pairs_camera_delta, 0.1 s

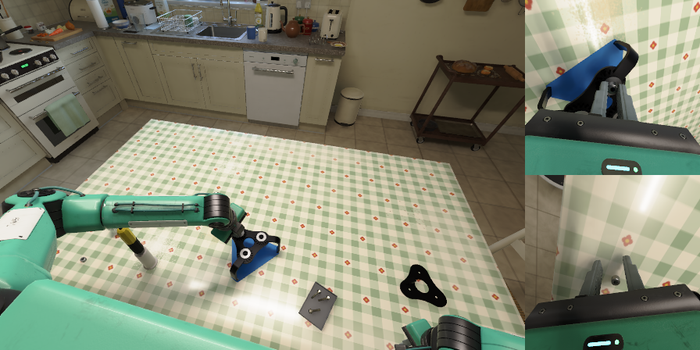R 391 476 601, -1 69 72, -27 -70 67, 32. L -84 192 774, 17 48 86, 55 -77 32, 15. Head 14 46. Camera 797, 0 -69 -72

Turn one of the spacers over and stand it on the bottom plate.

R: position x=+0 y=+0 z=+0 | L: position x=+0 y=+2 z=+1 rotation rx=-0.6 ry=+0.0 rz=+0.0 grip=-15
